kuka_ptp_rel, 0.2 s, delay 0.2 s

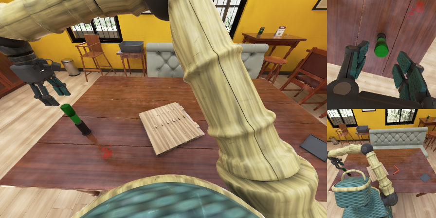R joints 133 -11 69 79 -41 -76 -2, 589 358 262, 0 -1 -100, -97 22 0, 60. Torso joints 455. Base. Camera 131 -16 548, 71 -14 -69, -20 -98 0

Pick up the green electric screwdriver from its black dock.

PTP_REL {A1 -0.03, A2 0.01, A3 -0.05, A4 -0.04, A5 -0.01, A6 0.00, A7 -0.07}
